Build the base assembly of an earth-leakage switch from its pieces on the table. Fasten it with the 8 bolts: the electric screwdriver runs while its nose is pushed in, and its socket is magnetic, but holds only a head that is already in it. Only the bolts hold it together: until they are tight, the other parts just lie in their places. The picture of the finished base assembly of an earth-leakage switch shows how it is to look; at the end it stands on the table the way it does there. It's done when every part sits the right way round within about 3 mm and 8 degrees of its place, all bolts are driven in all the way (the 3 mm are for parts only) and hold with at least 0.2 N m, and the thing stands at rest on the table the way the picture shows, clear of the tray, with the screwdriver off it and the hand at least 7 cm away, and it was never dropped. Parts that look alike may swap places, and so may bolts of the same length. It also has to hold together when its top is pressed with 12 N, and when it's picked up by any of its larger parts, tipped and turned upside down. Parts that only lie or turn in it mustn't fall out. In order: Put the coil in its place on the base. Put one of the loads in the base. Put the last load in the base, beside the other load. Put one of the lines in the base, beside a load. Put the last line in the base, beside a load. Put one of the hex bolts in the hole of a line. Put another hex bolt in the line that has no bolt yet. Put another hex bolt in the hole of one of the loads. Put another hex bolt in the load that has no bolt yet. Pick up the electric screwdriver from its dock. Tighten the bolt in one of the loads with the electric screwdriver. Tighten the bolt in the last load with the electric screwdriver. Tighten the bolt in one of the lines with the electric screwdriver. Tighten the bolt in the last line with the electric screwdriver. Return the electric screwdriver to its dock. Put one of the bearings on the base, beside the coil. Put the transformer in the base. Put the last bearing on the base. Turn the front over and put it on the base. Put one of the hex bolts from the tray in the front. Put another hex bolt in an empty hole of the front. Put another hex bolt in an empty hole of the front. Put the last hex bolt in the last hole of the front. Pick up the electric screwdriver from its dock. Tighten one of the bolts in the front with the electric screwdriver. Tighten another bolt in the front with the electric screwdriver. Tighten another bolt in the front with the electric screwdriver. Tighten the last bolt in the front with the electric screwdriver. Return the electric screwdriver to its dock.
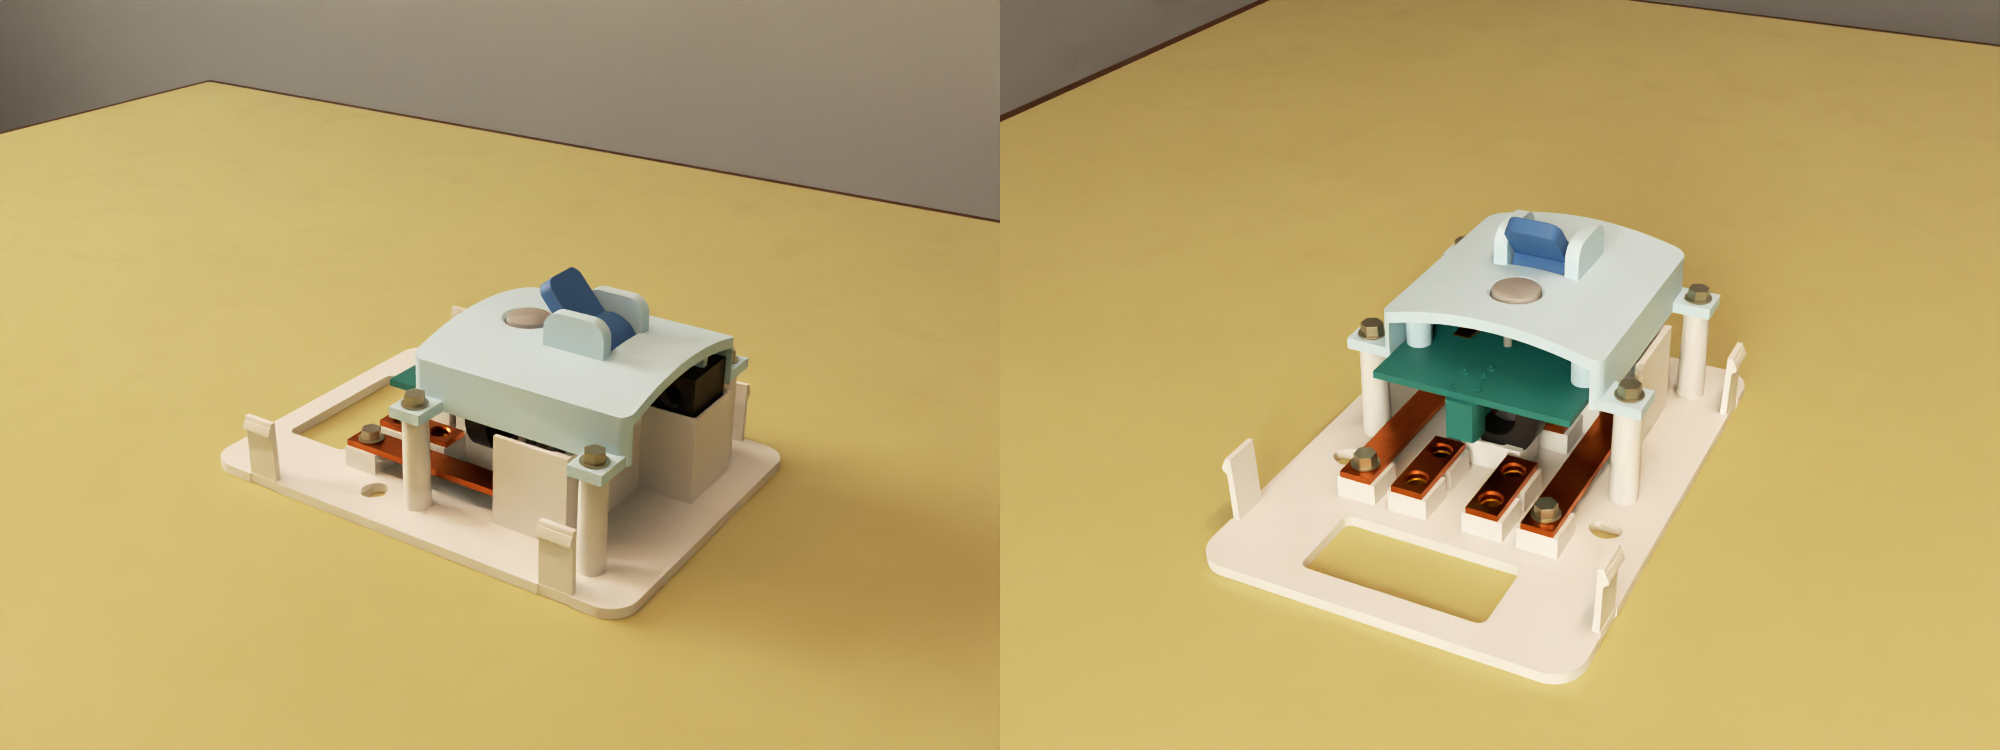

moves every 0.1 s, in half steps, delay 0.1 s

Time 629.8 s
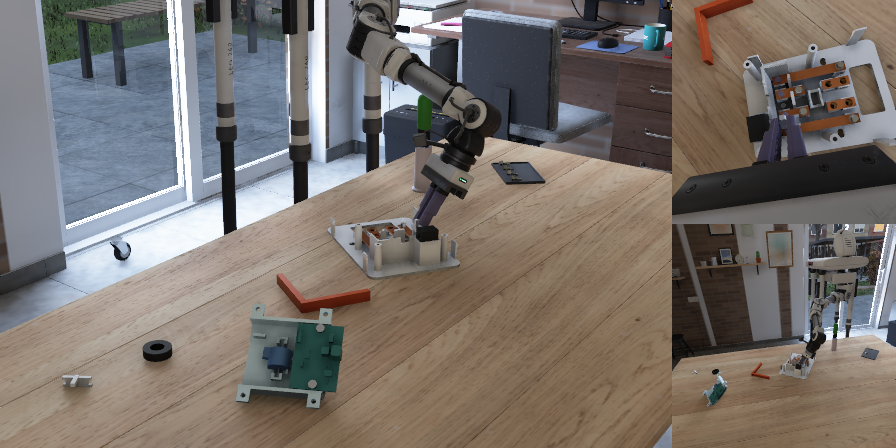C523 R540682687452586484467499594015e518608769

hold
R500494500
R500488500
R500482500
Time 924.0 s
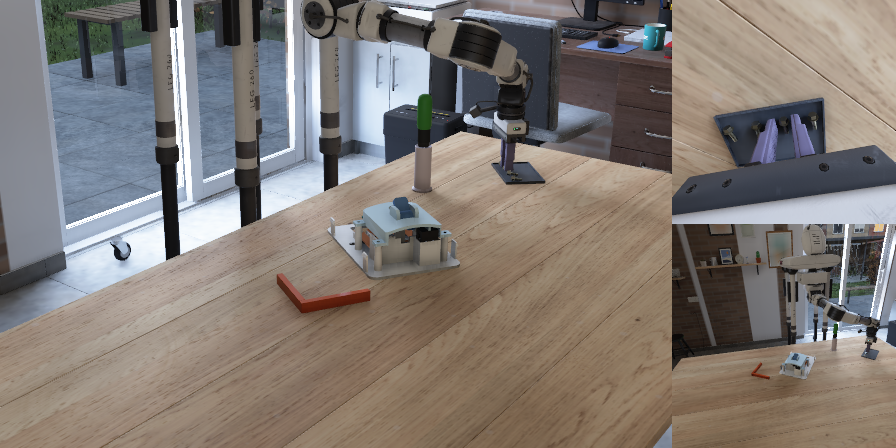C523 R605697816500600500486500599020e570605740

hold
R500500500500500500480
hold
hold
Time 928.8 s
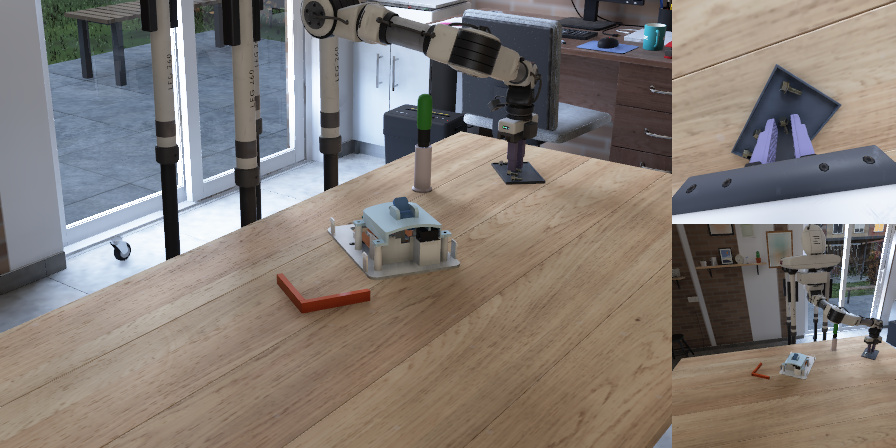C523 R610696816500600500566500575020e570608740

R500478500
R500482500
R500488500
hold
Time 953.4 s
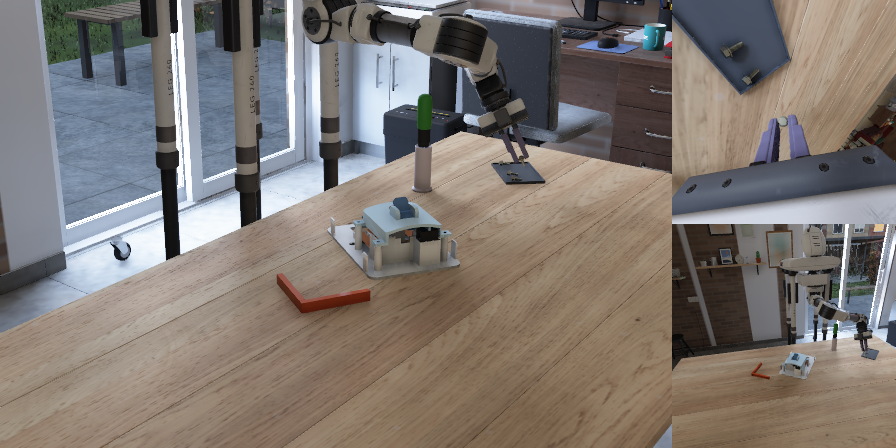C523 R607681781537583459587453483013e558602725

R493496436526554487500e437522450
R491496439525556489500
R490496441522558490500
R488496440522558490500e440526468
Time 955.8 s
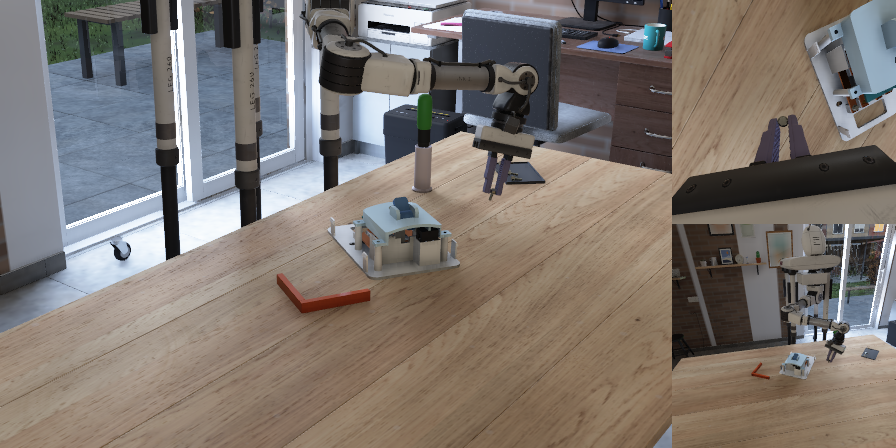C523 R576674708477595478403477502013e502605701

R456496452488560500500
R459492451487560502500e482474499
R459494451485560503500e488462497
R459492451483560502500
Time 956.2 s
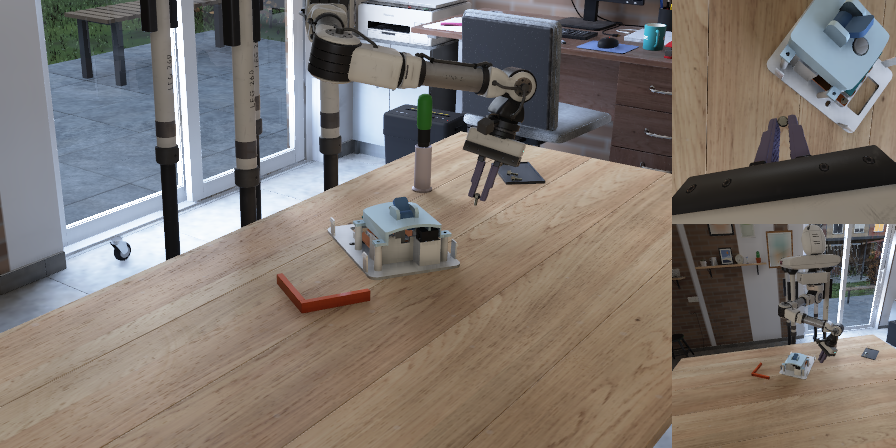C523 R567673698467593481414479547013e498599701

R458494453483560502500e482490499
R457492450480560502500
R459494451479556504500e496470500
R465496457481550505500e502466501
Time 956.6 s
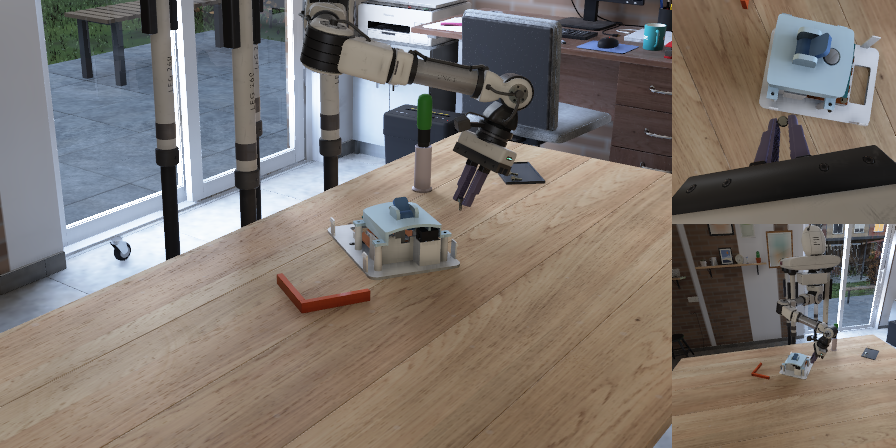C523 R559671688459590485439486578013e495598701

R471498462482542503500
R476512473486532504500
R483520481489522503500
R492526491495512501500
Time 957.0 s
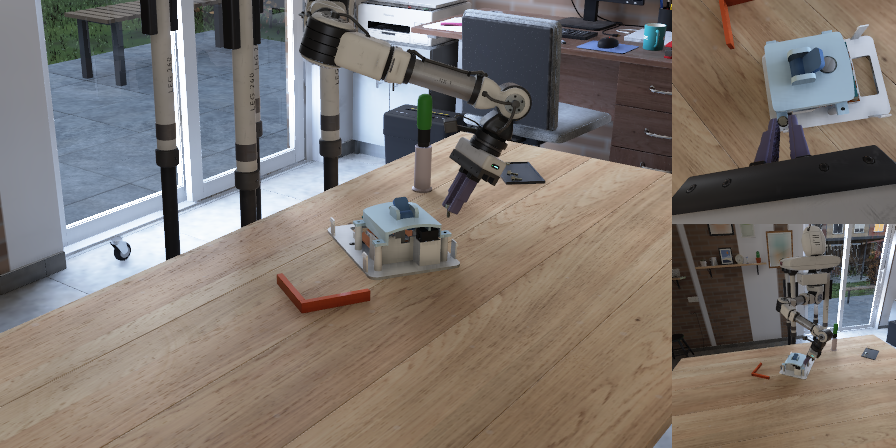C523 R553672681452587487465495594013e495594701

R498522496
R500514500
hold
hold
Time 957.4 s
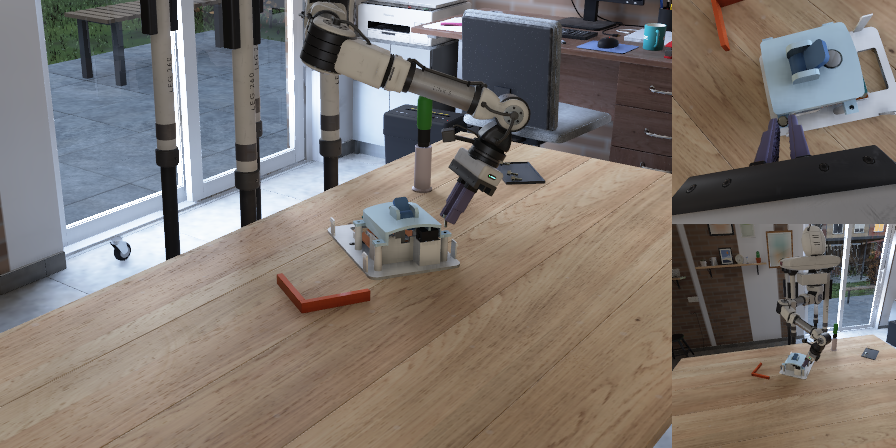C523 R552676680452587487468496595013e495597701

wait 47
R500502500
R498504499
R498508499
R498510499e503498499
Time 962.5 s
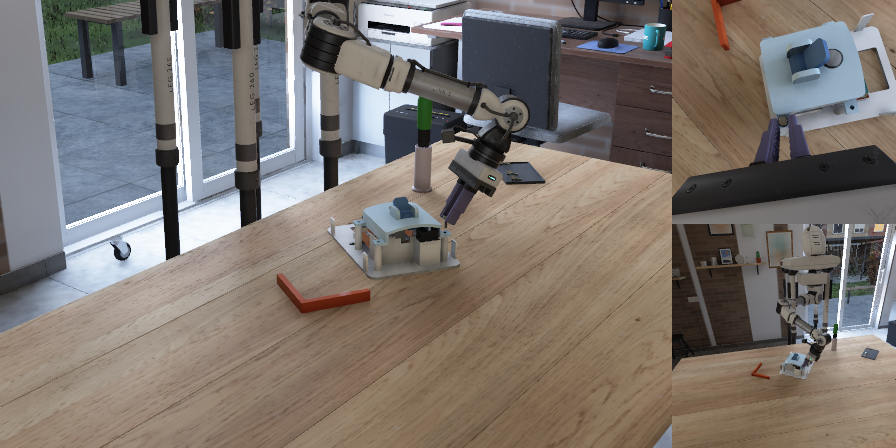C523 R552677680452587487468496595013e495598701

R500510500
R500506500
R500506500
hold
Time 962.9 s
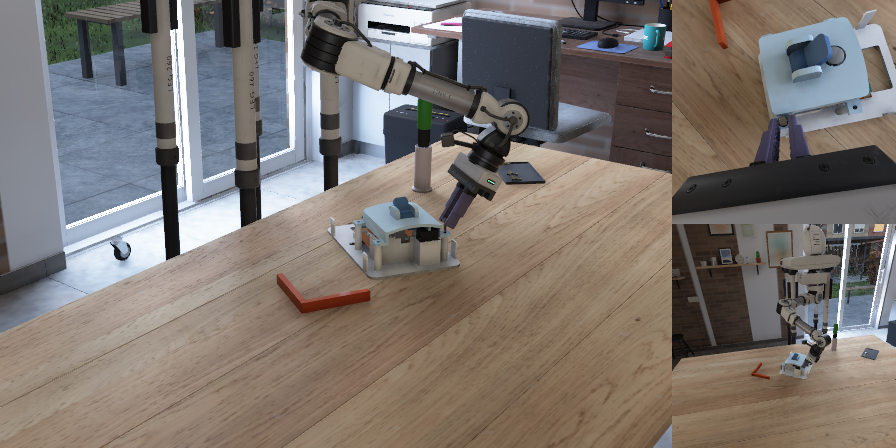C523 R552679680452587487468496595013e496598701

R500504500
R500506500
R500506500
R501506498
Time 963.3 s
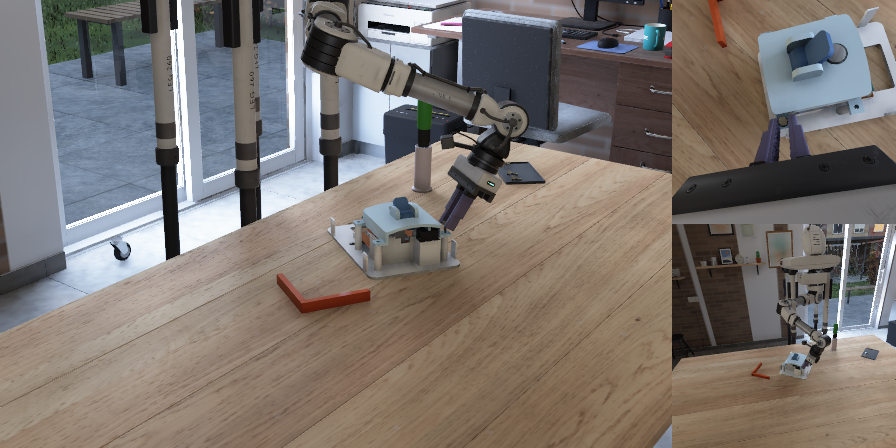C523 R552680680452587487468496595013e496599701

R500508500
R500508500
hold
R500502500
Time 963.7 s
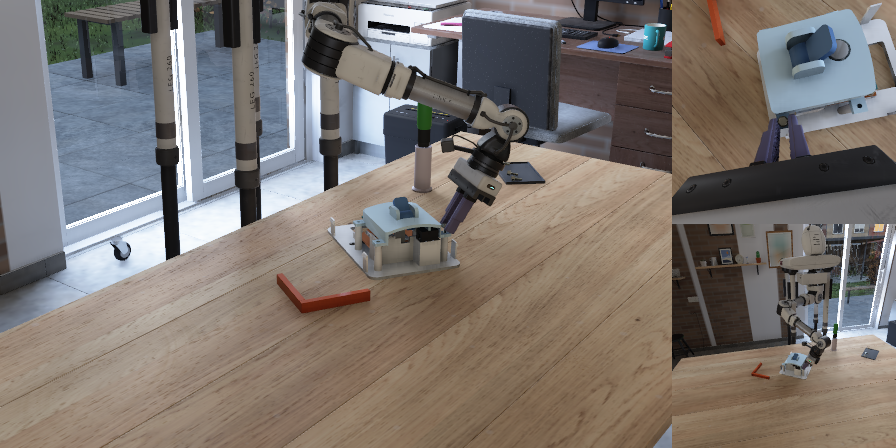C523 R552681680452587487468496595013e496599701

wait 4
R500500500500500500514
R500500500500500500508
hold
hold
hold
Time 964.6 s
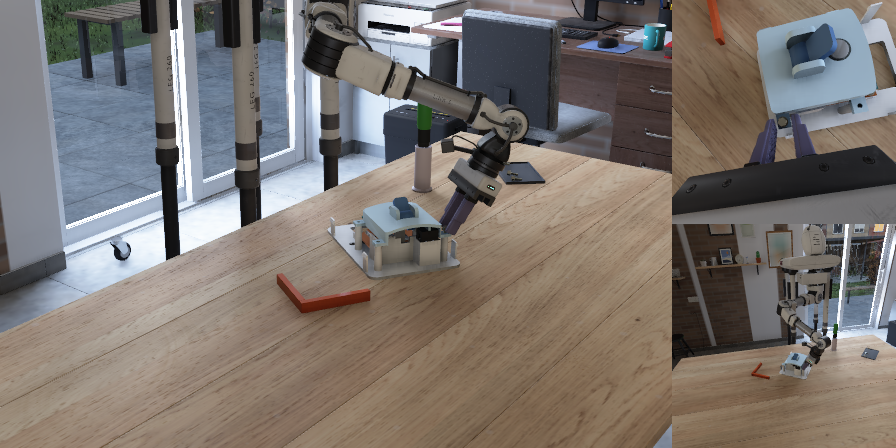C523 R552681680452587487468496595027e496600701

hold
hold
hold
R500498500
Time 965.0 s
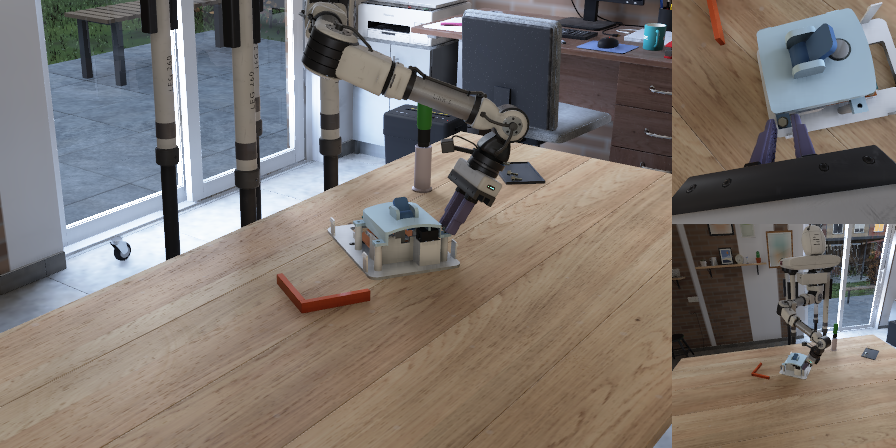C523 R552681680452587487468496595021e496600701

R500494500
R500488500
R500482500
R500480500
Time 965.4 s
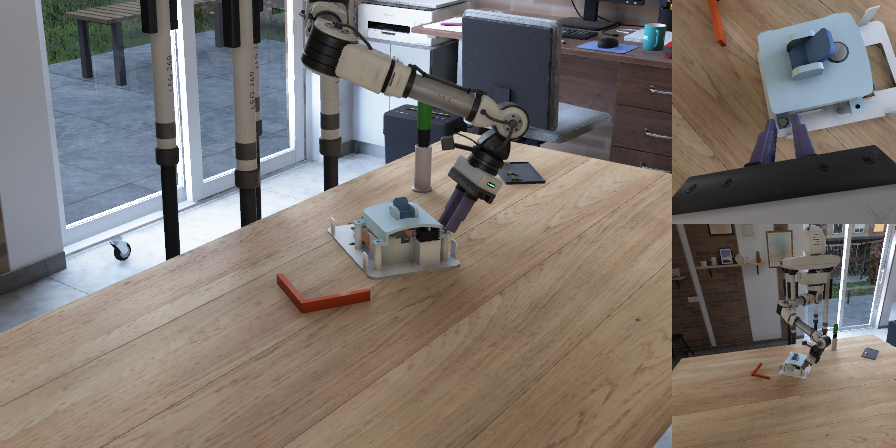C523 R552679680452587487468496595021e496598701

R500484500
R500488500
hold
hold
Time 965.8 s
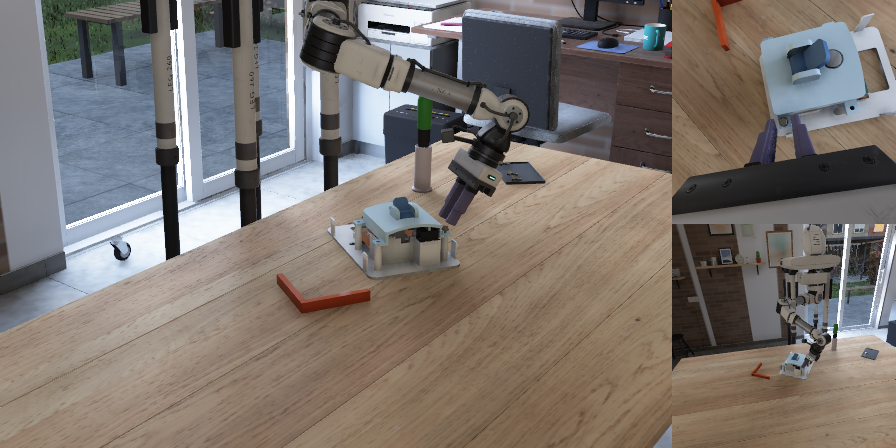C523 R552676680452587487468496595021e495597701

hold
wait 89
R500496500
R500486500
R501476505500498500503
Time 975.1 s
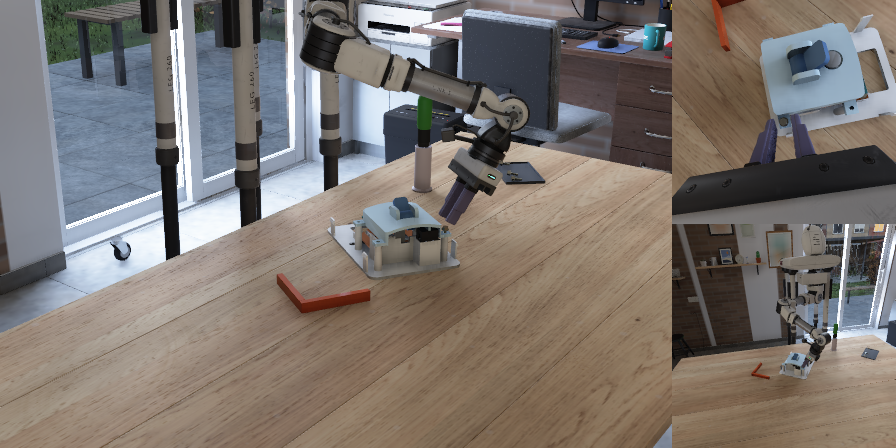C523 R552675680452587487468496595021e495597701

R506470517505492499500e497478501
R515470534512482500500
R525482553517470498500
R532498573523458497496
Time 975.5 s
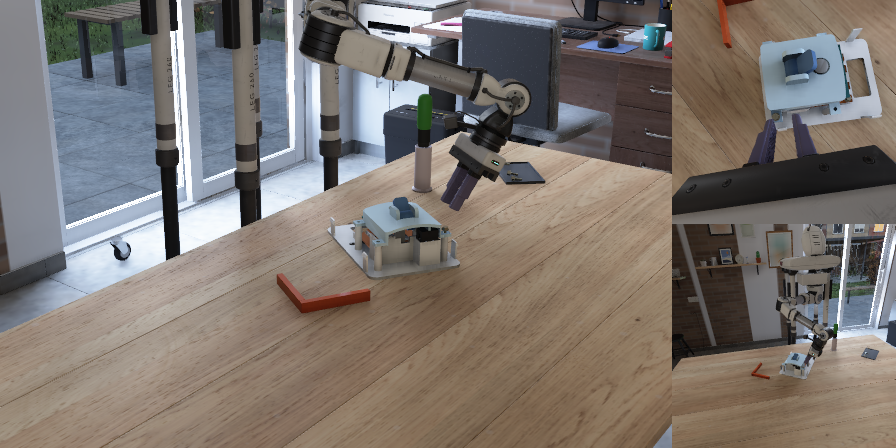C523 R554670685454588488459491591024e495593701

R536508585527450497500e514506499
R540510592530446496500
R540510595528446495506
R540510595528444495500e527516502
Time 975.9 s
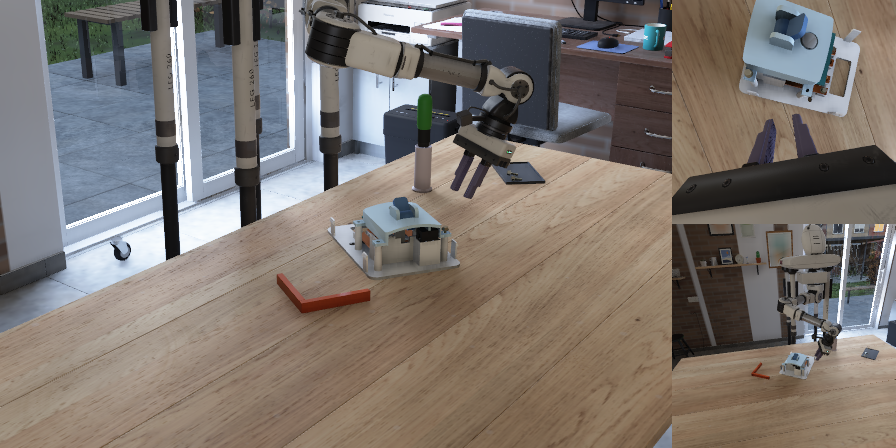C523 R563671707461592489425476561020e499596701

R539510596526444494500
R539510596524444495500
R541510597524442495500e544518504
R542510596524442495500
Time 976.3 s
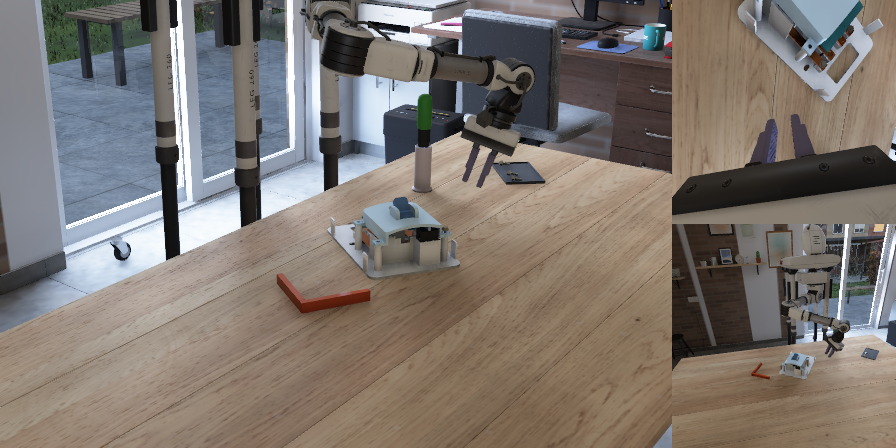C523 R572674728469595491406471519020e507599701

R542508596522442494500
R539508596520442493500
R539508596518442492500e557516514
R541508597517440491500
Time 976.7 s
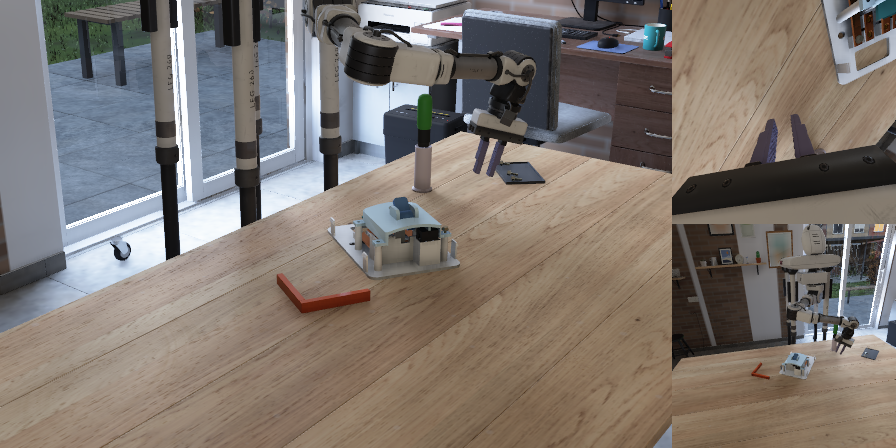C523 R579675746476597493406475478020e516603703

R541508597516440493500
R541510597516440493500e567518524
R540508595514440492500
R540506595512440491500
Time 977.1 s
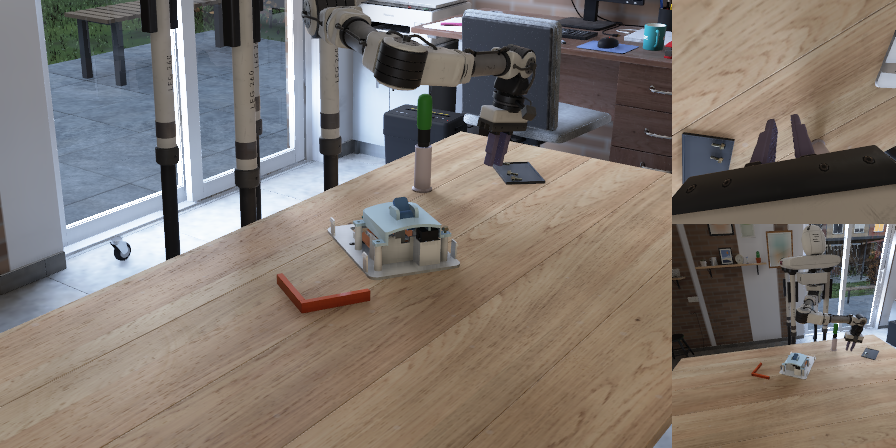C523 R589677770485599496428486432020e534608710

R542506596512440491500e570510538
R544508597510440490500
R542508596509440489500
R539508594508442491500e566508549
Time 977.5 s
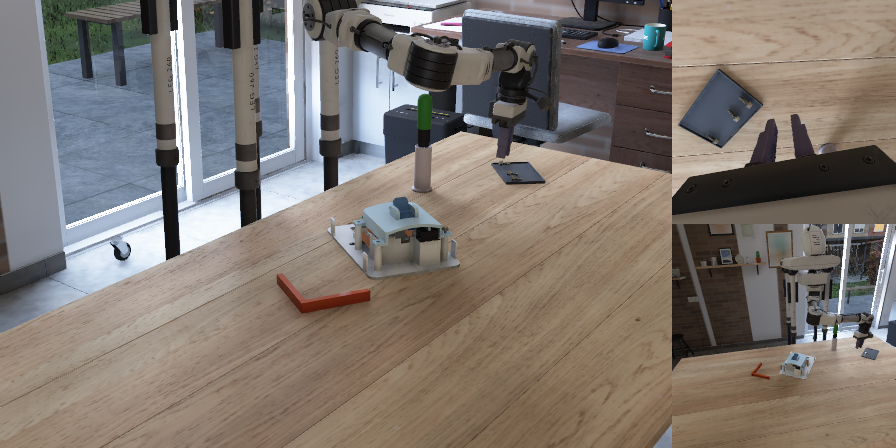C523 R597678788492600498460495409020e545609716

R534510582505448491500
R527514569503456490500
R519522548503468495500
R511530529502482497500
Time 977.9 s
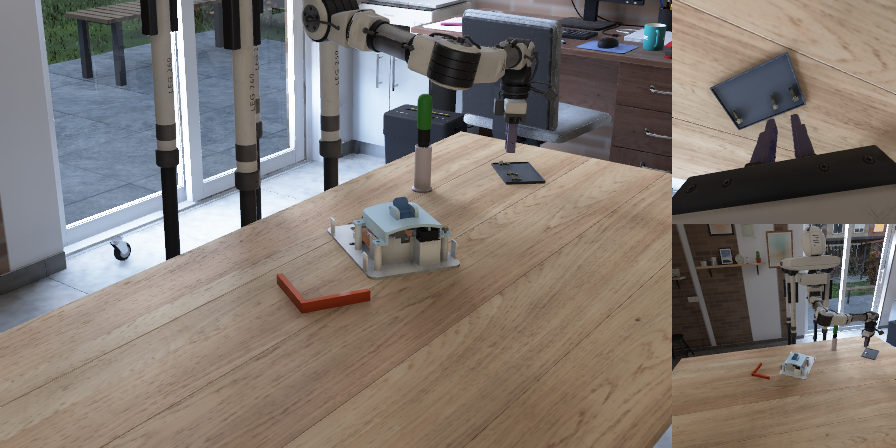C523 R604681805499600500495499400020e558611726

R506528513501492498500
R502520504e502502504
R500510500
hold
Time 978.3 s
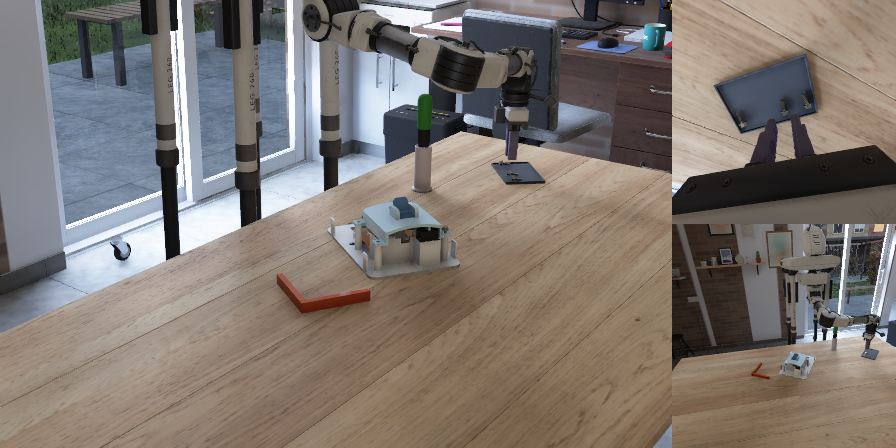C523 R605686807499600500501500400020e561614730

hold
hold
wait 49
R500504500
R500510500500498500500
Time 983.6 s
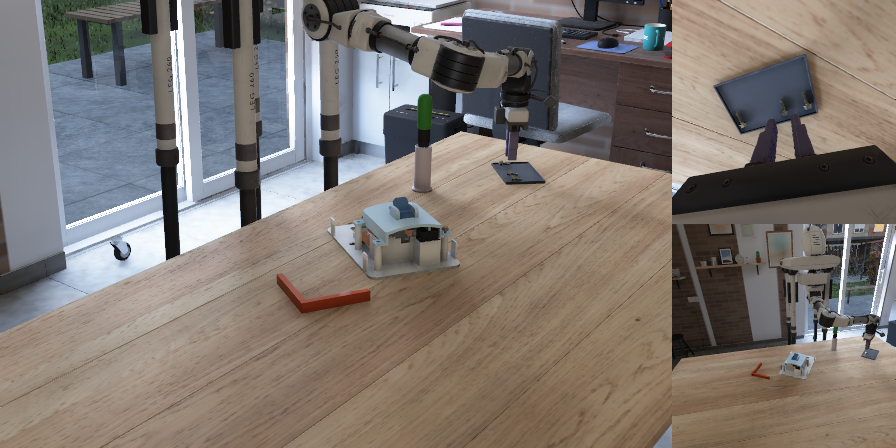C523 R605687807500600500501500400020e560614730

R501520498500496500500
R501530498500496500500
R501534498
R502530501501498498500
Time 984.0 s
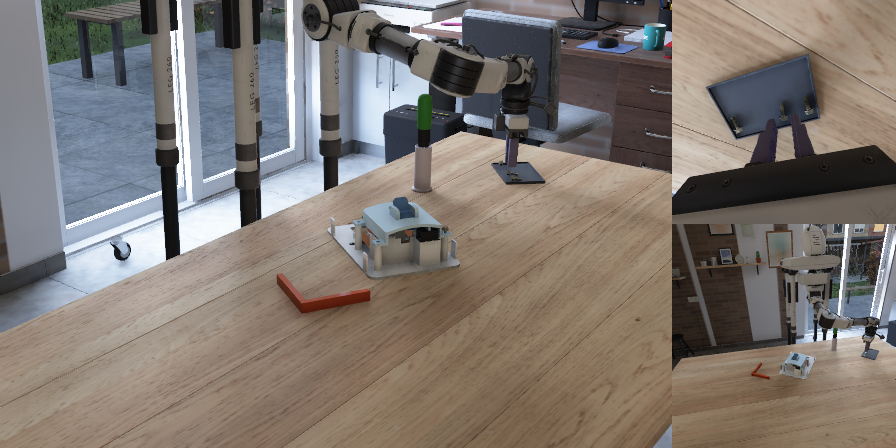C523 R605692807499600500503500400020e560617730

R500526500
R498518499
R500512500
R502508501
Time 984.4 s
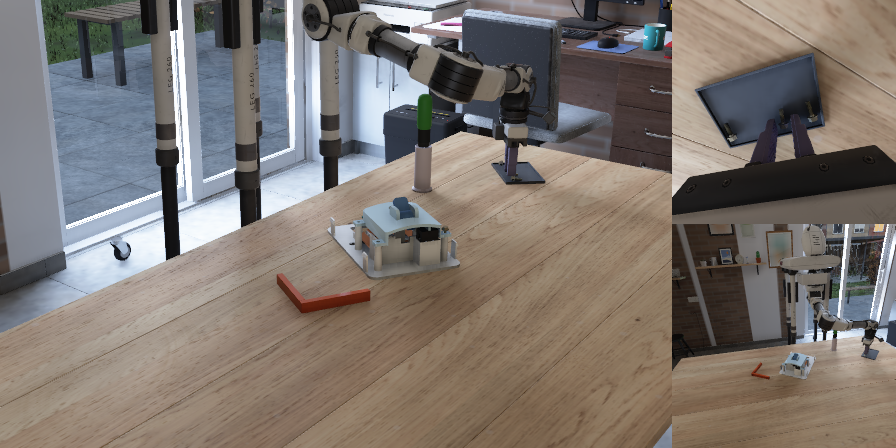C523 R605696807500600500504500400020e560619730

R500506500
R500504500
hold
hold
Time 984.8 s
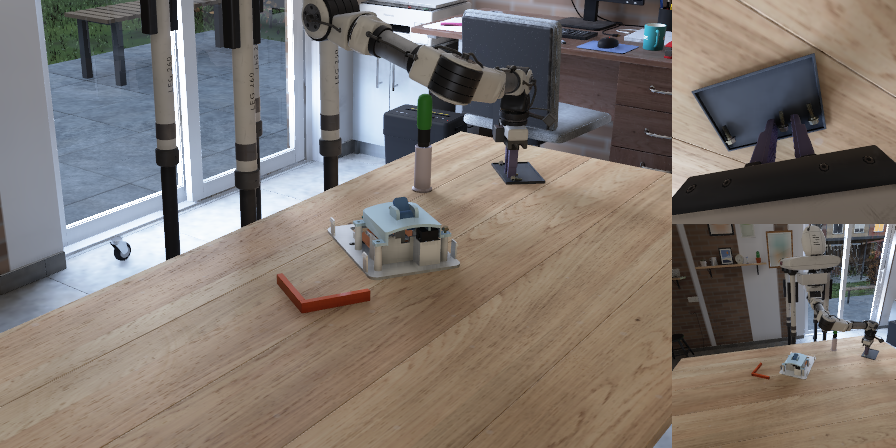C523 R605698807500600500504500400020e560620731

R500500500500500500480
hold
hold
hold
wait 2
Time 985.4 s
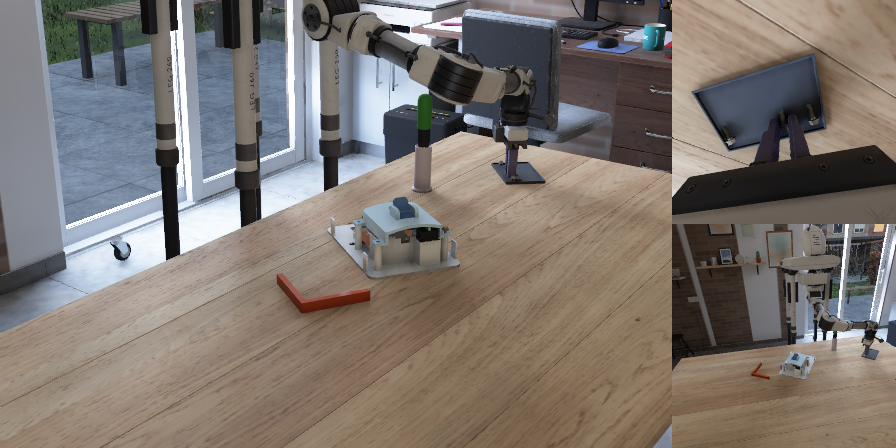C523 R605698807500600500504500400013e560620731

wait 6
R500498500
R500490500
R500480500
R500474500500498500500e504480498
R500474500500494500500
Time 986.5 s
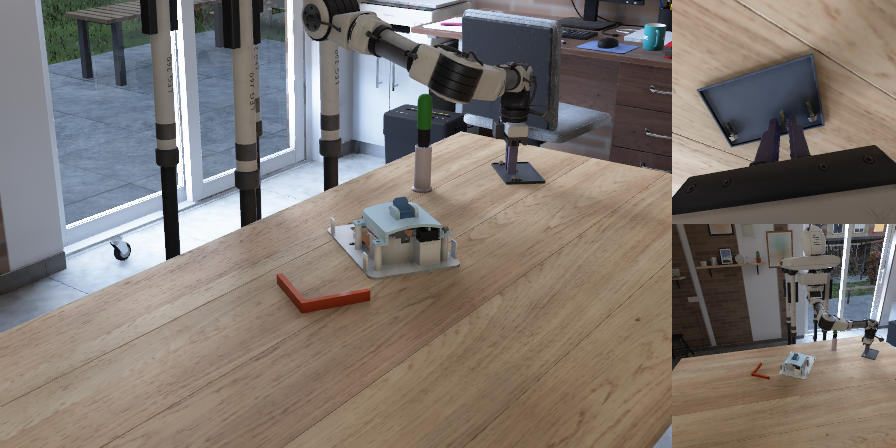C523 R605694807500600500504500400013e560618730

R502482501499486502500
R503492502499476502500
R504498500500462500500
R504500500500450500500
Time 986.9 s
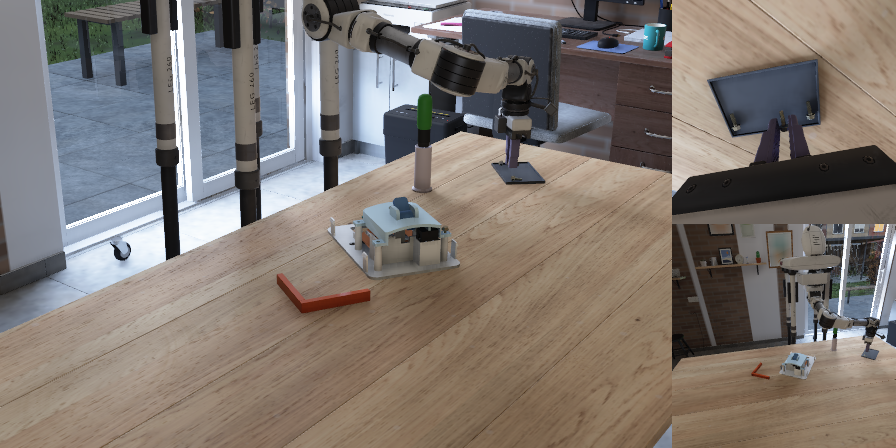C523 R606692807500600500523500403013e561615730

R507500500500444500500e507482504
R507500500500442500500
R507500500500440500500
R506502501500438500500e507486504
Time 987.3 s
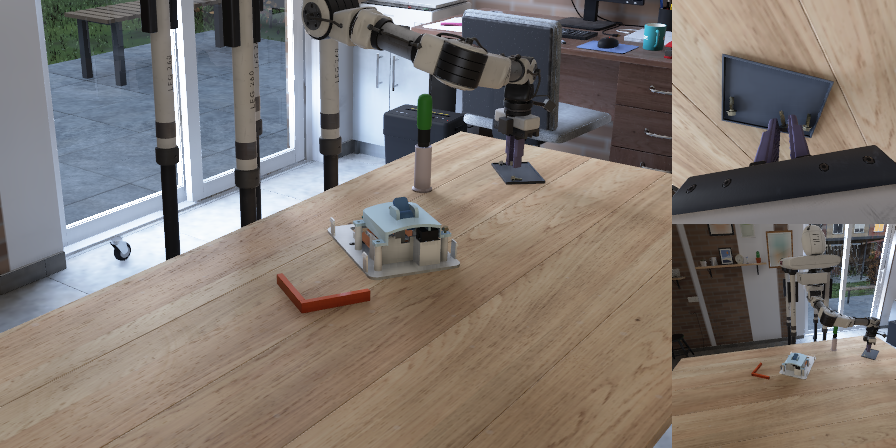C523 R607692807500600500557500418013e562613731

R508500502500438500500
R508500502500438500500
R506500501500440500500
R507500500500440500500e507486504
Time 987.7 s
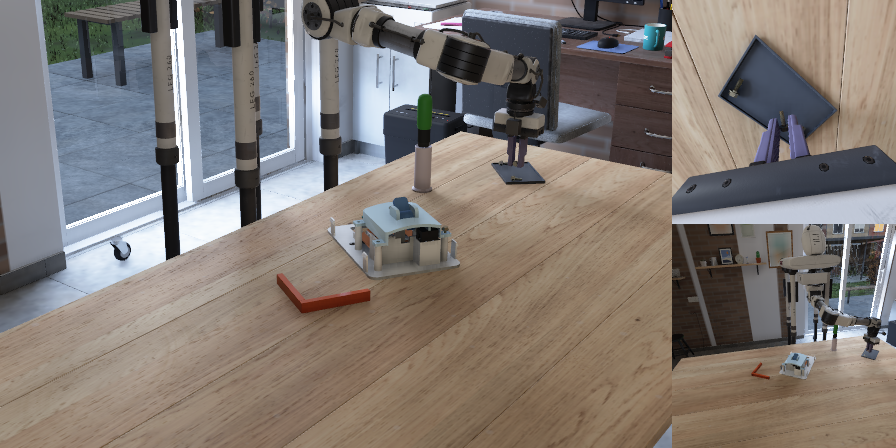C523 R609692807500600500590500457013e564610732

R507500500500438500500
R508500502500440500500
R506500501500446500500e504488505
R504500500501454498500
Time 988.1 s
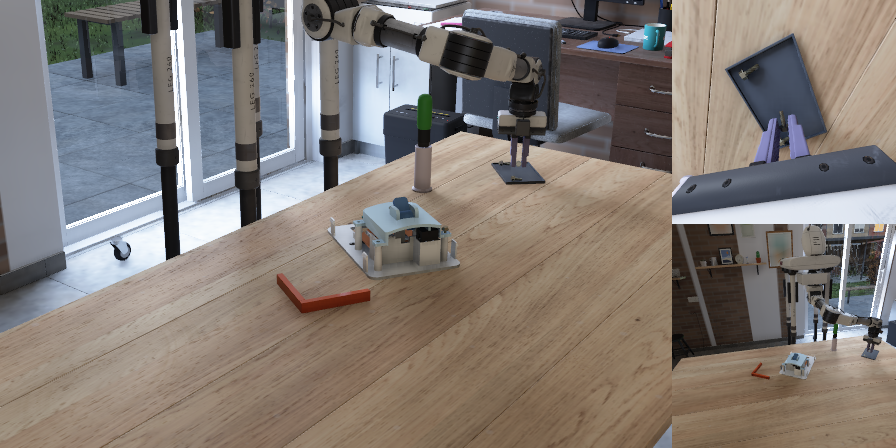C523 R610692807499600500600501495013e565608733

R504502500501464498500
R503508499500474500500
R503514499500484500500
R500522500
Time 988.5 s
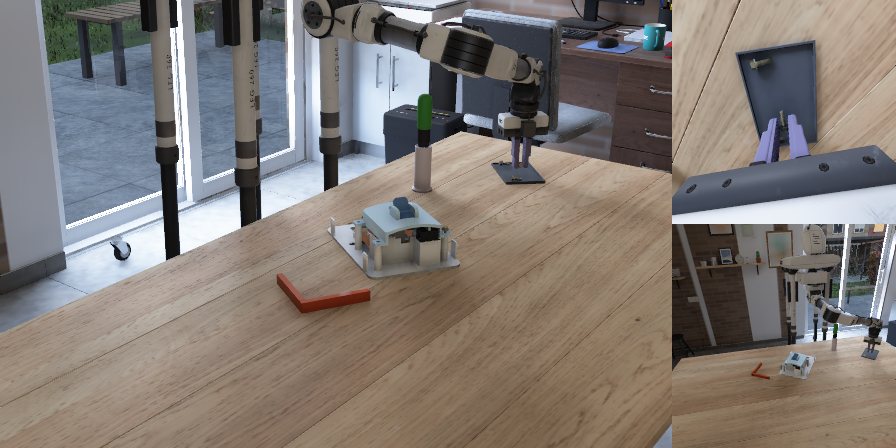C523 R611693807500600500598500519013e565607734

R499522502500498500500
R500516500
R500510500
R500508500
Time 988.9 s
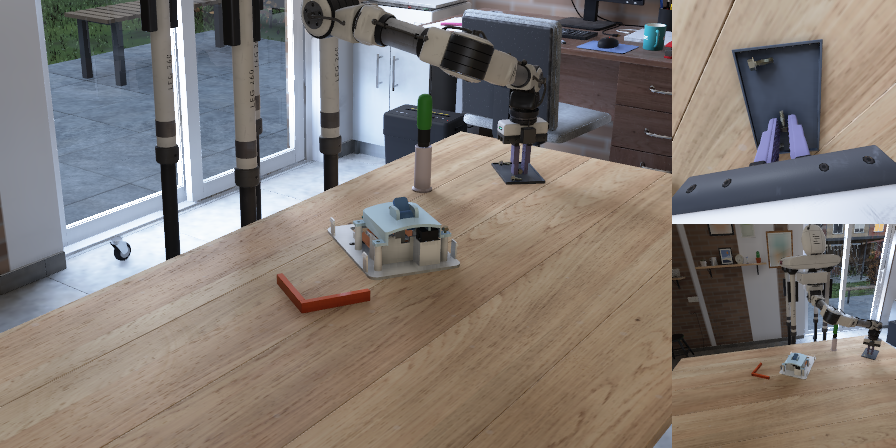C523 R611697807500600500598500521013e565610735

hold
hold
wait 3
R500496500500500500514
R500496500500500500507
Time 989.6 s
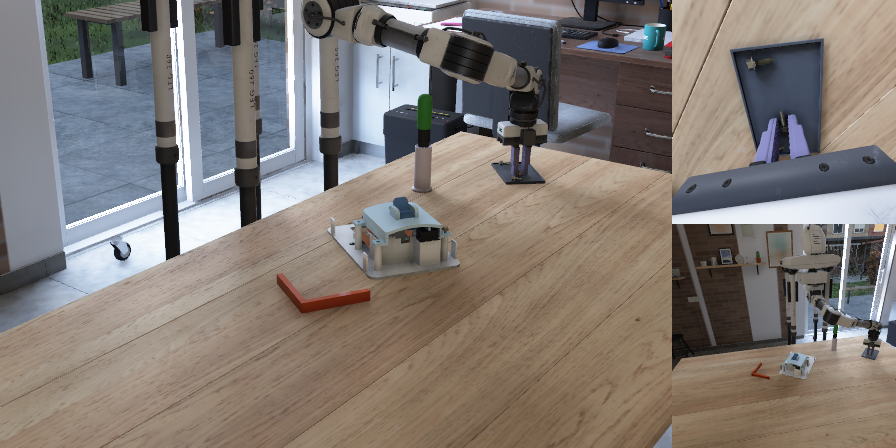C523 R611698807500600500598500521013e565610735

hold
hold
hold
hold
